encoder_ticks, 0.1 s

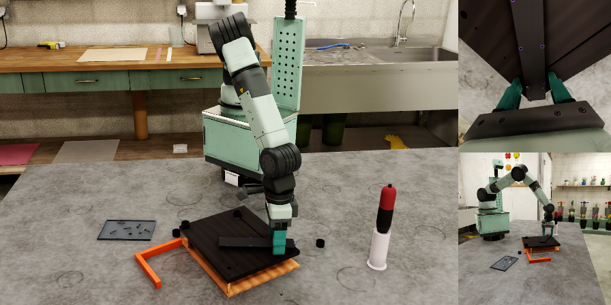R joints -30 60 25 93 -38 35 -57, 355 354 65, 0 0 -100, -74 -68 0, 56. Camera 1141 840 712, -71 -58 -40, -63 78 0
1706,2731,2332,3106,1610,2451,1404,56

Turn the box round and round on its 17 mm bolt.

1705,2733,2333,3103,1611,2460,1401,54
